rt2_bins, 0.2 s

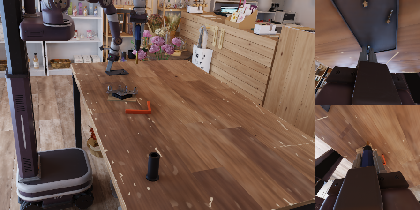R 510 -58 1097, 1 2 -100, 87 -49 0, 35. L 418 302 782, -24 11 -96, -42 -91 1, 9. Base. Camera -26 -1707 1426, 35 84 -40, 93 -36 7

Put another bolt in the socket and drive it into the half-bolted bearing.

0 128 128 128 128 128 128 190 127 128 126 128 128 128 229 128 128 128
